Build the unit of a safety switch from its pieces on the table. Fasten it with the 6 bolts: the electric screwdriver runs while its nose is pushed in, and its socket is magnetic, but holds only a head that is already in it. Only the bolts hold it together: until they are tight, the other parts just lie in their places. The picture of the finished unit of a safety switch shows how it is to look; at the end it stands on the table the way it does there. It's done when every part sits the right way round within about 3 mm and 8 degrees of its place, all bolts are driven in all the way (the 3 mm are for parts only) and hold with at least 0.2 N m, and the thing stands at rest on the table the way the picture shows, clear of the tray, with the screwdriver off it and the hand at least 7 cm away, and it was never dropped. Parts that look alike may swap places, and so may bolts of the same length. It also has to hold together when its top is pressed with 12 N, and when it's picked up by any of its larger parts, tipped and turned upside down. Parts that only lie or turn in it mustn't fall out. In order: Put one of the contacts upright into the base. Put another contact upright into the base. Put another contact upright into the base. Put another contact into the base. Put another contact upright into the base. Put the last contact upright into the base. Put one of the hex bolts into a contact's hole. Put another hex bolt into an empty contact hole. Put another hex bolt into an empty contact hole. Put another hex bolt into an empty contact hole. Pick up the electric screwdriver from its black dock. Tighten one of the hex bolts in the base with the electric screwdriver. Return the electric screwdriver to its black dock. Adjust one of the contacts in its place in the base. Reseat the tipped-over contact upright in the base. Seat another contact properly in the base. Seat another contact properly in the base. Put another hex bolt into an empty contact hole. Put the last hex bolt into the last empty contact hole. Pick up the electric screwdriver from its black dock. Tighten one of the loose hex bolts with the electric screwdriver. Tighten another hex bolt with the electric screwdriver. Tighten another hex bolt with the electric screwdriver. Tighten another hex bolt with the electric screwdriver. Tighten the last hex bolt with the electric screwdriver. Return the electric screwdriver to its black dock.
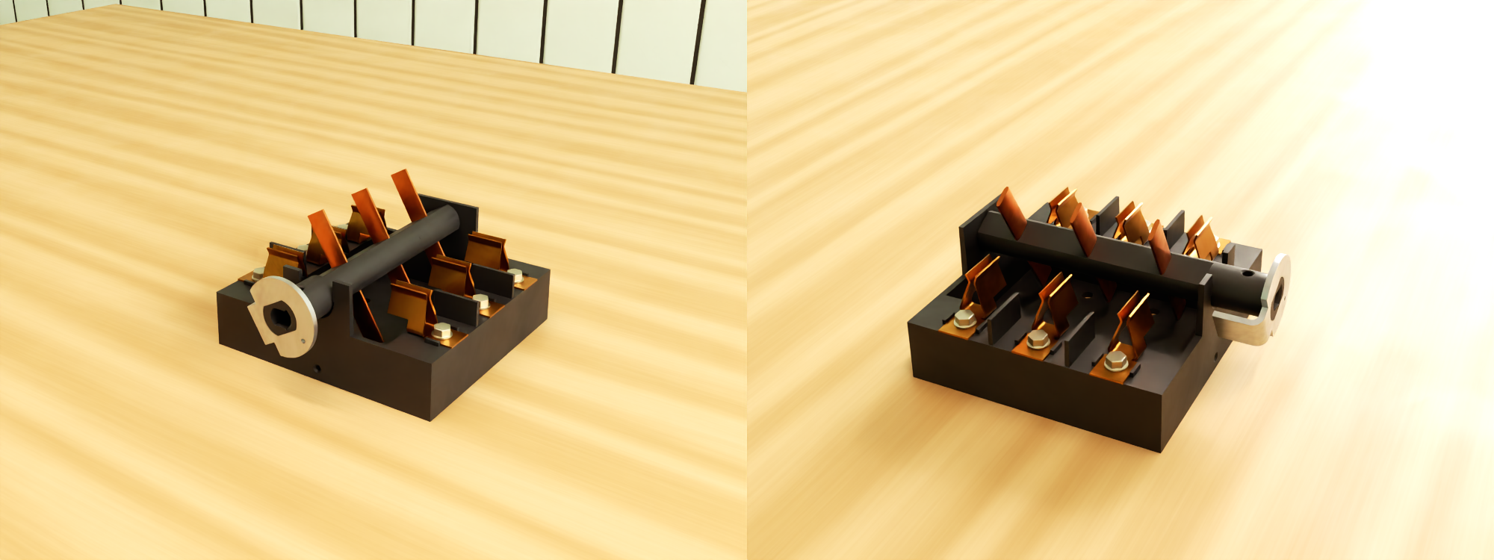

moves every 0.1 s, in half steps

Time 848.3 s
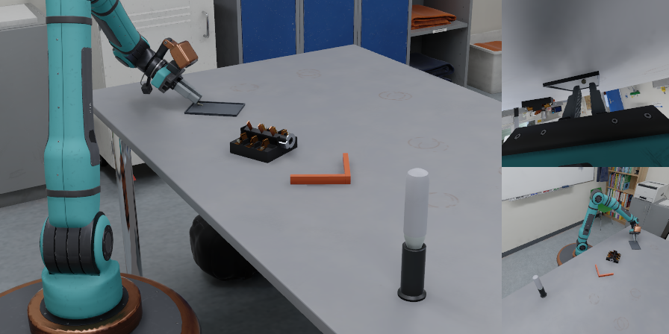C524 R452686799578558477527501596016

R501508498
hold
hold
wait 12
R501500498
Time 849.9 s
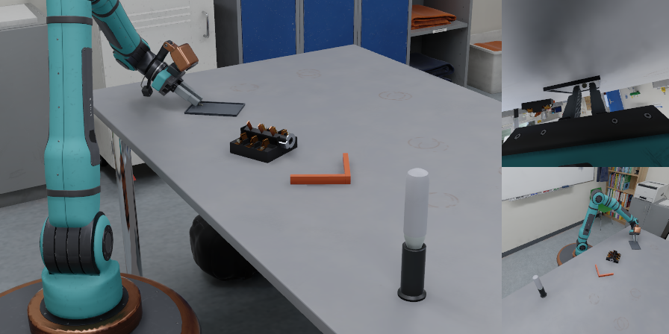C524 R452687799578558477527501596016

hold
hold
hold
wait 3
R500498498500500502494
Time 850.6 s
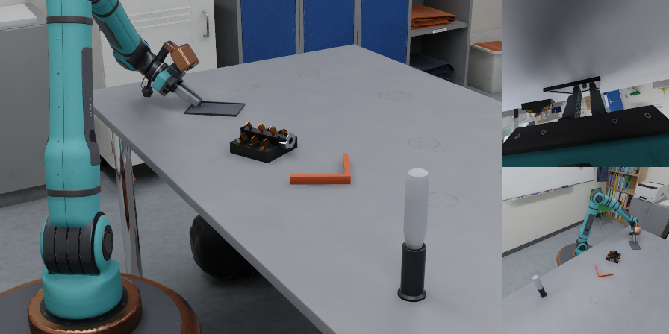C524 R452687799578558477527501596014

hold
R500496498500500500497
hold
R501498498502500500497
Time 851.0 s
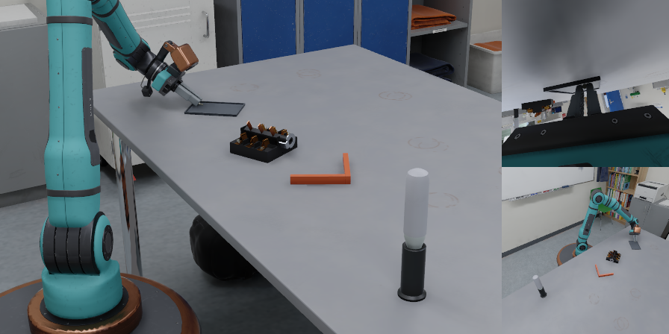C524 R452687799578558477527501596007

R501498498
hold
R500498498500500500500
hold
hold
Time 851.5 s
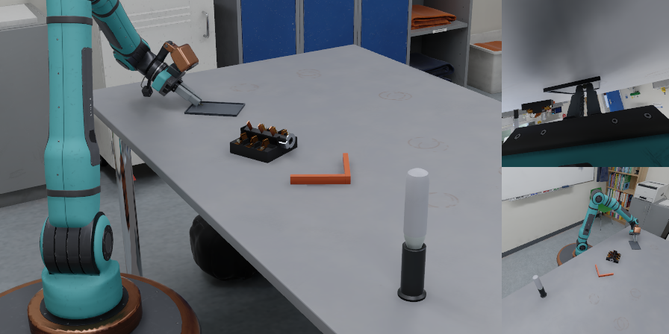C524 R452687799578558477527501596007

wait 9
R501496498
R501492496
R499484494500502502500
R500472484501508506500
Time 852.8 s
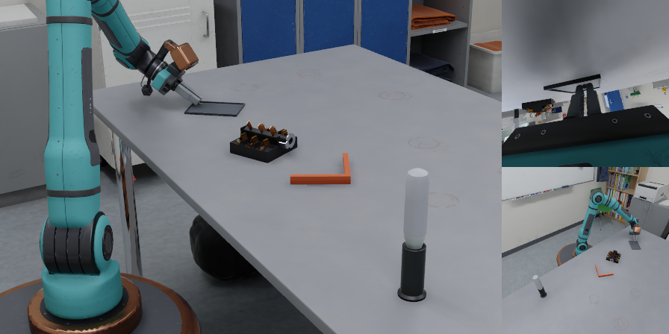C524 R452686799578558477528501596007

R503462470504516509500
R510456446509530518500
R514454424512542526500
R519456403516552531500
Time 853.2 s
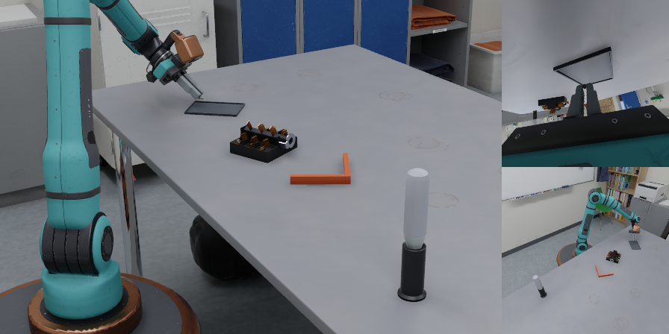C524 R454679789566568467545500589007

R521460392521558534500
R521464386525562533500
R523468385527564533500
R524474381530564530500
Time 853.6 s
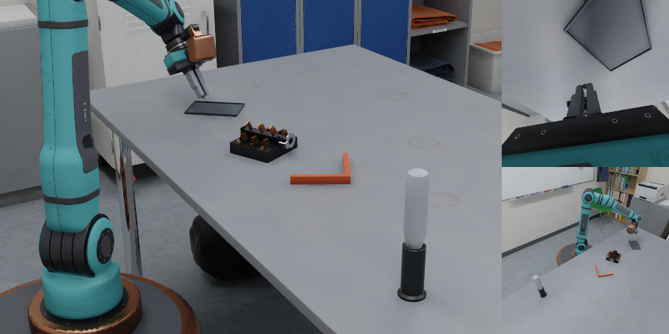C524 R457674773541582460570500571007

R526480378533566527500
R526484378536566522500
R526486378540566519500
R526486380541564515500
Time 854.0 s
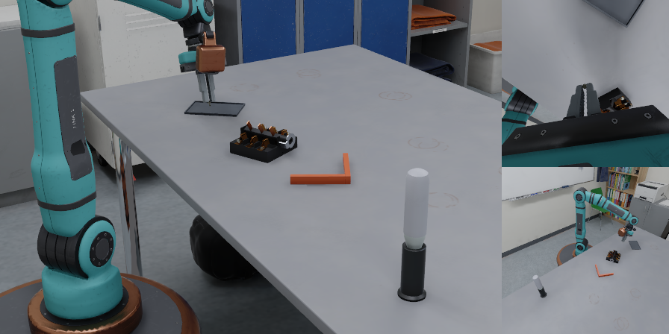C524 R462671750510595470594500534007

R524486381542564510500
R524486379541564507500
R524486379542564502500
R529490384541564498500
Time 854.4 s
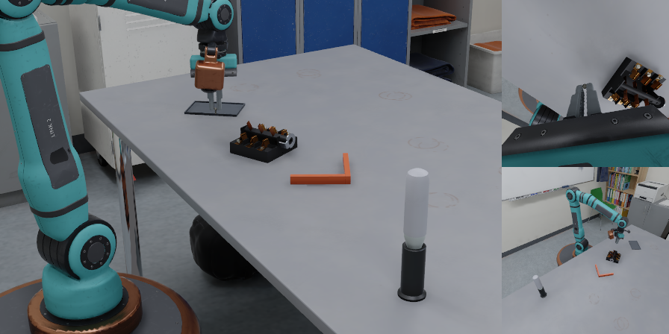C524 R467669730499600494600501496007

R535494391540562494500
R549502397539562491500
R563508402538562487500
R568514415535558483500
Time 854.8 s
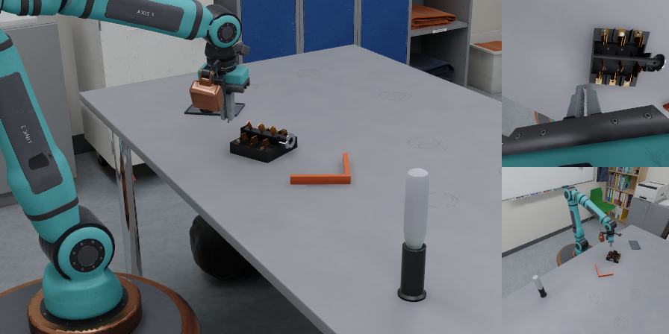C524 R475669714504599515593502464007

R567522428531552482500
R556528449522540482500
R541532467513528486500
R525532484506516492500
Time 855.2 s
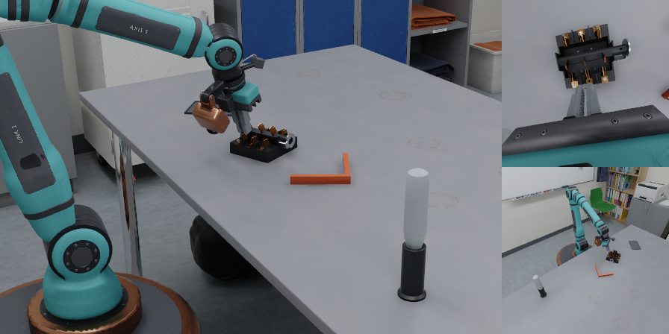C524 R485674704519594527580501440007

R515526492
R506516499
hold
hold
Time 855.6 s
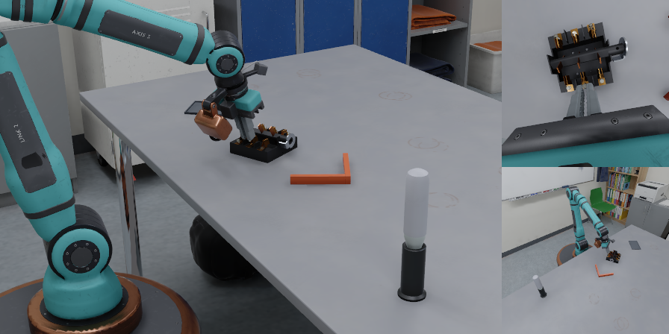C524 R487677704520594527579501438007

R498498499
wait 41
R500500500
R500504500
R500508502
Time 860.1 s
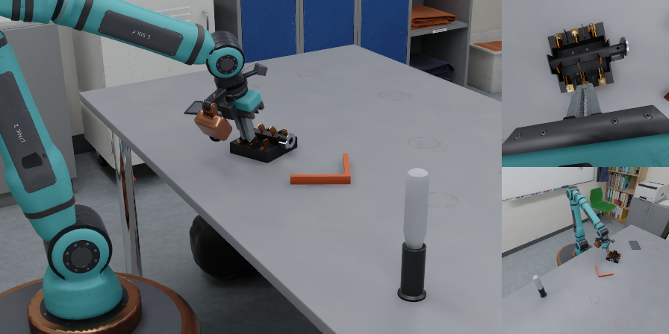C524 R487678704520594527579501438007

R500510500
R502508500
R501508498
hold
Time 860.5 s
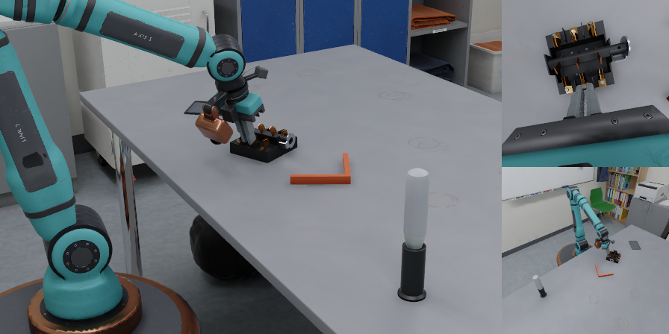C524 R487680704520594527579501438007

R500504500
R498502499
R498502499
R497502497
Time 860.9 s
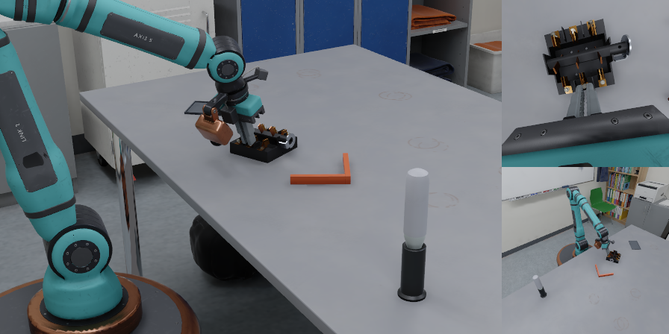C524 R487680704521594527579501438007

R498504499
R498504499
R498498499
hold
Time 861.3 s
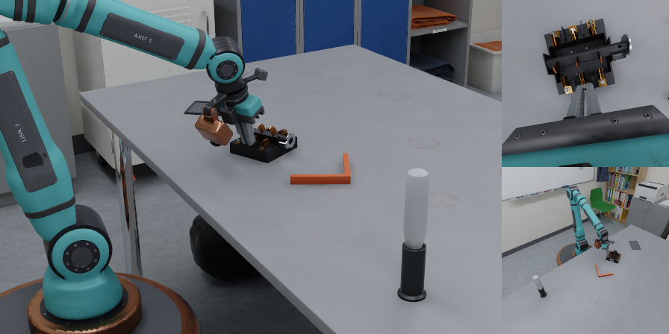C524 R487680704521594528579501438007

hold
hold
hold
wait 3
R500496498
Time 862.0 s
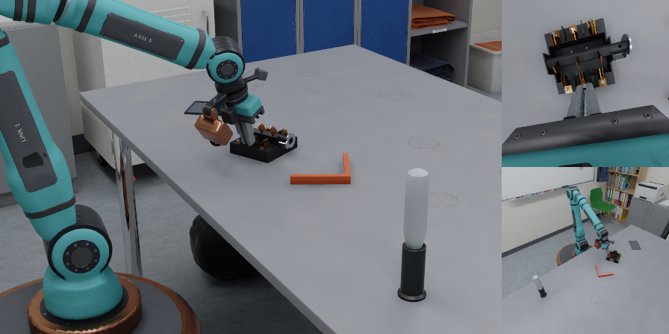C524 R487680704520594527579501438006

R502496500
hold
R500500500
hold
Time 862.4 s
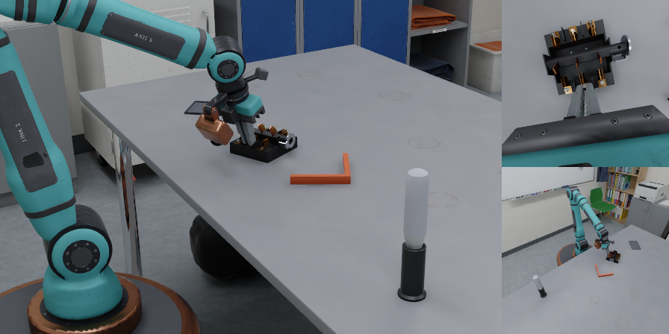C524 R487680704520594527579501438006

R498502499
R500502498
R500504498
hold
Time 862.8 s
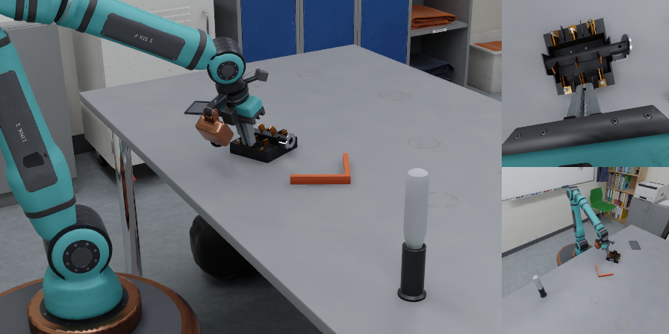C524 R487681704520594527579501438006

R498504499
hold
R498502500
R500502500
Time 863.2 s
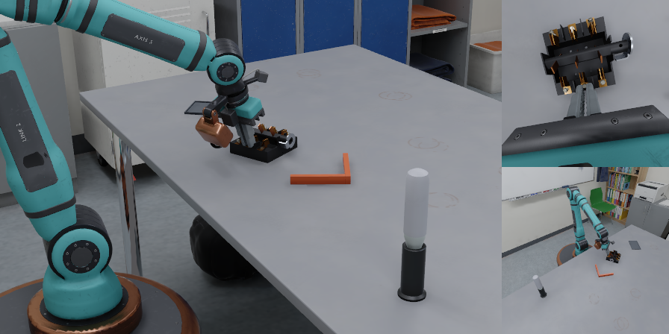C524 R487682704520594527579501438006

R500502500
R500498498
hold
hold
hold
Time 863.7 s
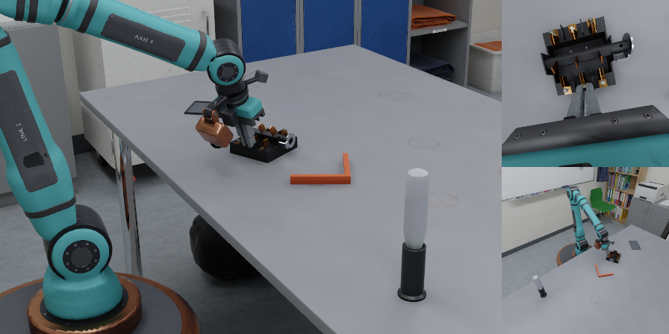C524 R487682704520594527579501438006

hold
hold
hold
hold
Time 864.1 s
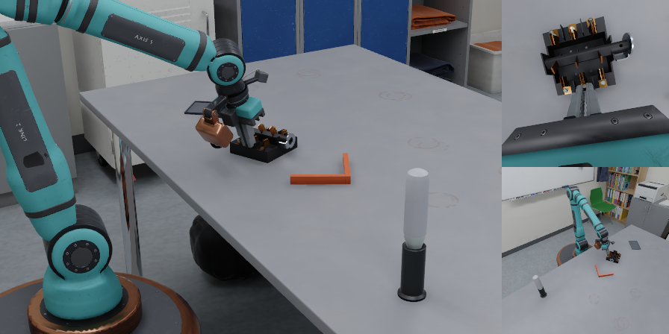C524 R487682704520594527579501438006

R500500498
hold
R500502500
hold
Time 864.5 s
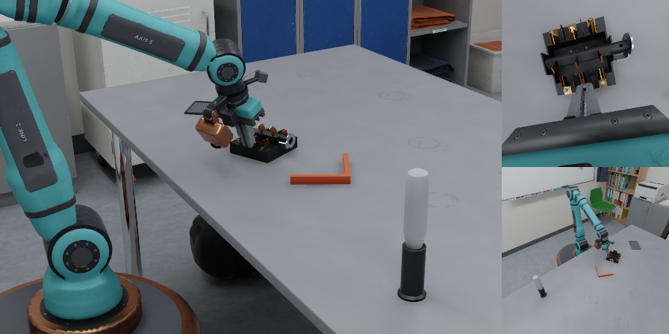C524 R487682704520594528579501439006

hold
R498500500
R498500499
hold
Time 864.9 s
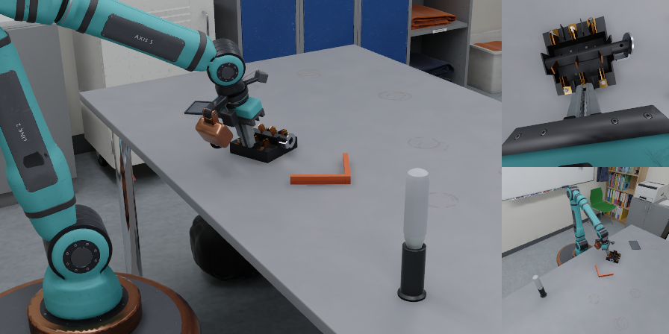C524 R487682704520594527579501438006

R499500496
hold
hold
R501500498
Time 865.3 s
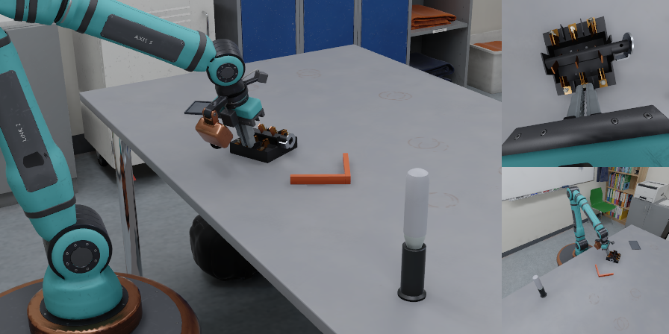C524 R487682704521594528579501439006

hold
hold
R500502498
hold
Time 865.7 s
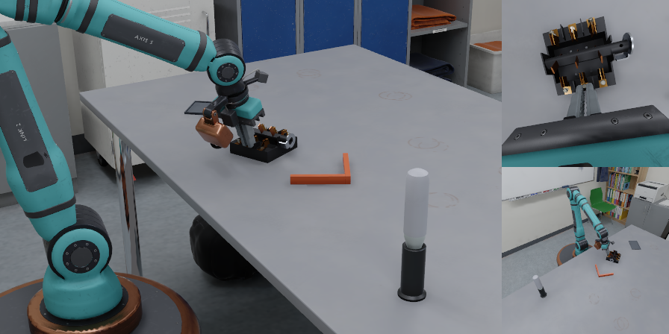C524 R487682704520594528579501439006

hold
hold
hold
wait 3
R500500498500500500504
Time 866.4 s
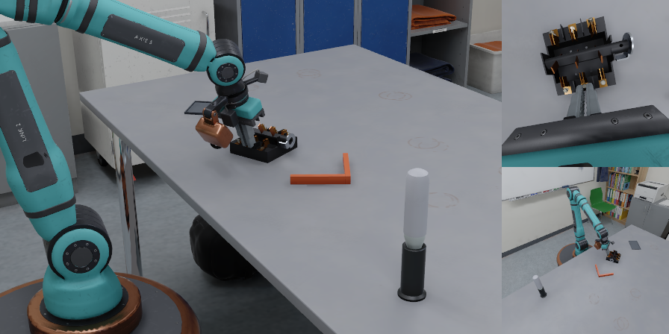C524 R487682704521594528579501439006

hold
R500500498
R500496498
R500494498
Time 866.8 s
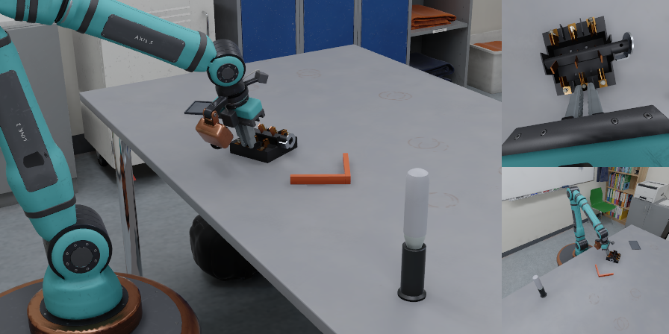C524 R487682704520594528579501439010

R498490499
R495488497
R494488493
R491488490
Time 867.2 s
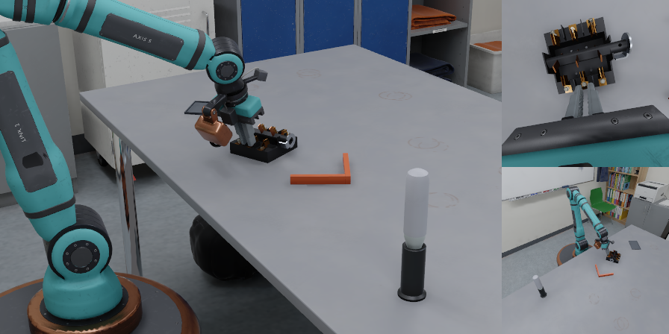C524 R487681703520594528579501439010

R491488488
R491490488
R494492491
hold
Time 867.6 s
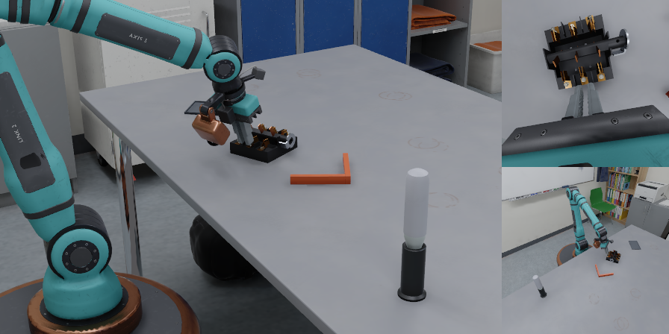C524 R486679702520594528579501439010

hold
hold
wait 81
R498496499
R499488496
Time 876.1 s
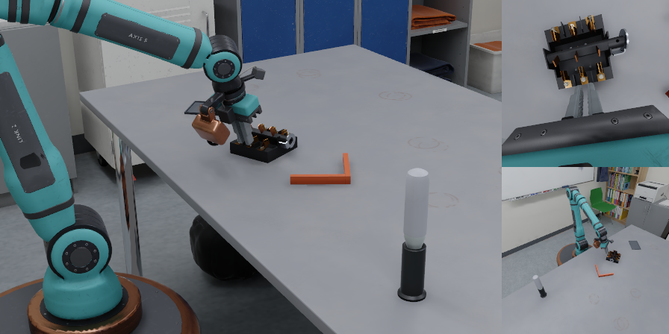C524 R486679702520594528579501439010

R500478492500502500504
R504462483498504500500
R510448467498506500500
R520434448496508501500
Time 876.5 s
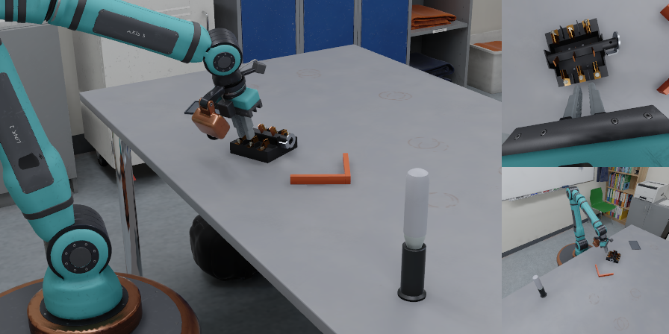C524 R486675700521594527578501437014

R528432429497512503504
R535436415497514503500
R541444406495516505503
R547454396495518505500
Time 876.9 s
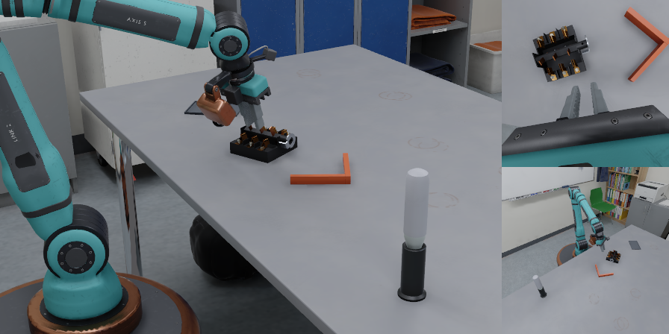C524 R492663686521595524573501432021

R552462391493518506504
R553466388495518505500
R553466390495518505504
R551468389495520503500
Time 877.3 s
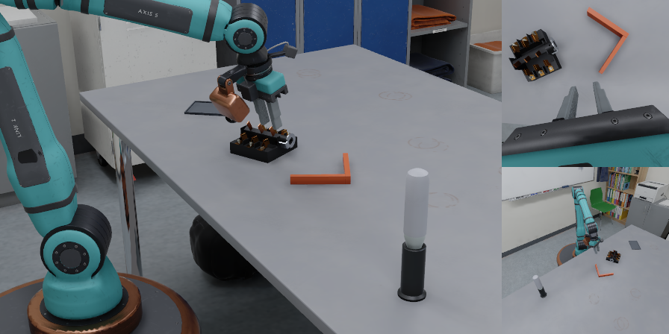C524 R501657668520596519565502424029

R549468387493520504504
R545468388493520506500
R545464390493518506504
R547466390495518505500
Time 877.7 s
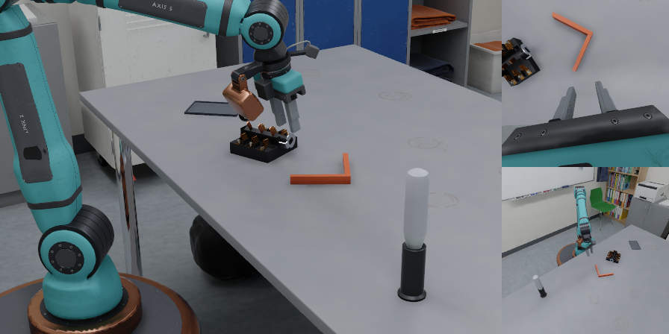C524 R510651649518597514556501417037

R547468388495518505503
R547470388495518505500
R545468390495520505504
R546468392496520507500
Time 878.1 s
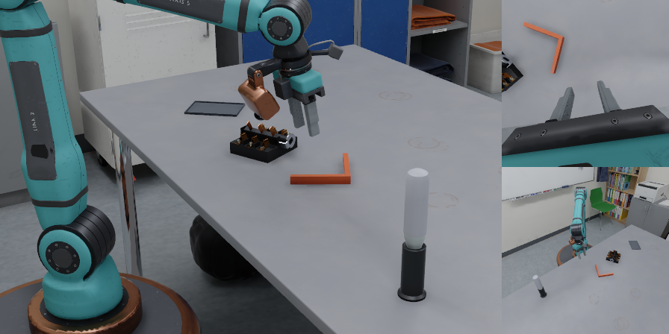C524 R517647633517598511549501413044

R544468393496520507504
R546468394496518507500
R547466396495518505504
R546466394495518505500
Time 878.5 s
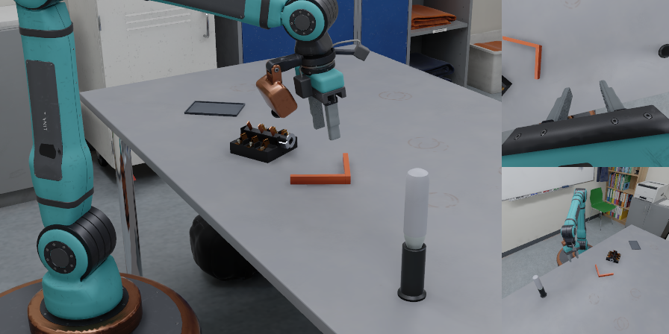C524 R526641612513599507537501407052

R548466392497518505503
R547464390498518507500
R547464390498518507504
R545464390498518507500
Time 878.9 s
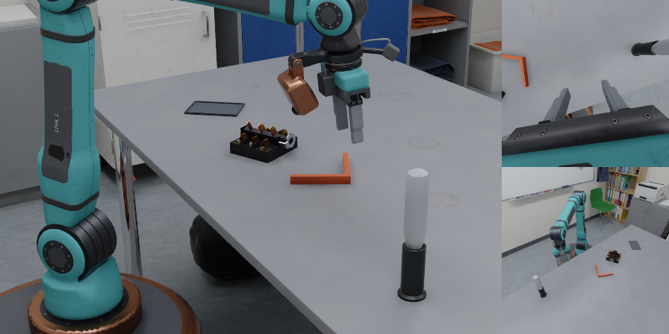C524 R535635594510599504527501404059

R543464391498520507504
R546464392498518507500
R548466392498518507504
R550472391498518507500
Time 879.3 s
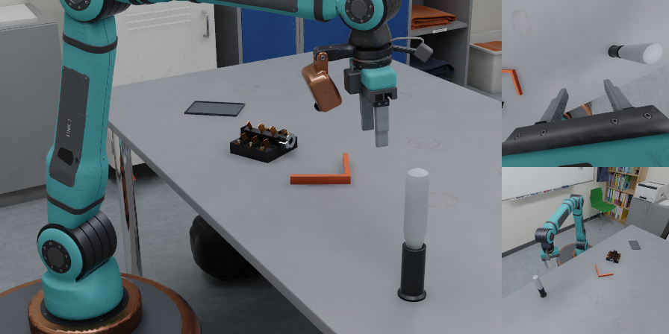C524 R544629575506600502516501401067

R548480392498518507503
R544492394499518506500
R540506402499518504500
R533526416499514504500
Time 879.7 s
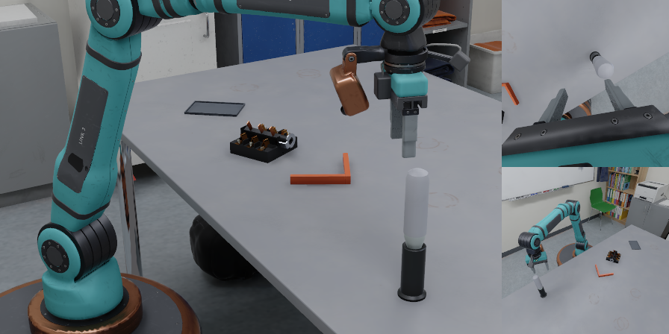C524 R551627559502600501507501400070

R524546437499510502500
R513564460499506502500
R504574481498504500505
R502576491
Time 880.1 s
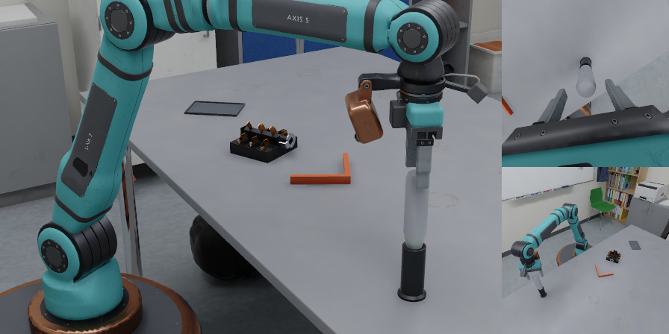C524 R555636548500600501501501400072

R501570496500500500497
R500552498
R500534500
hold
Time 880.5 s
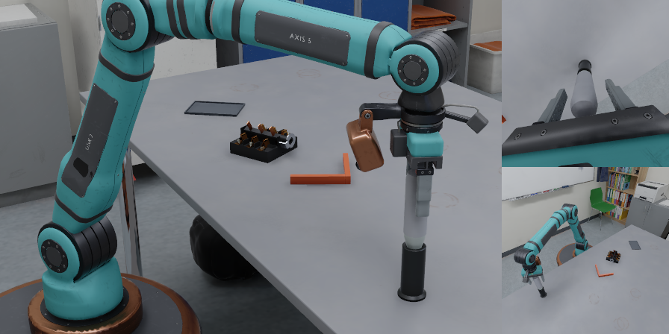C524 R556648548500600501501501400072

R498504500
hold
hold
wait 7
R498500500500500500492
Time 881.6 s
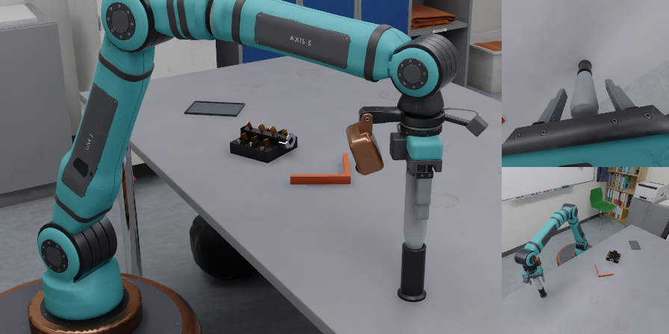C524 R556649548500600501501501400072

R498506500
R498514500500500498483
R498522500
R496524501500500500496
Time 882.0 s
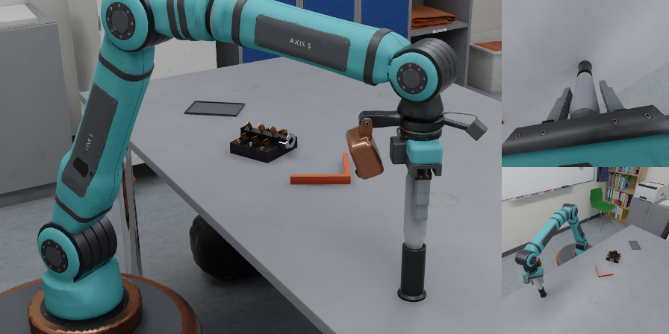C524 R556650548500600501501501400051

R496520501
R498512500
hold
R498500500
